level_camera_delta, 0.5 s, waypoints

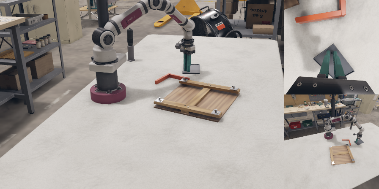R 229 640 1737, 0 100 0, -63 0 78, 11. Camera 1419, -1 41 91, 100 4 0

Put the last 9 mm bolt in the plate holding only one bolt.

R501503501500500500500
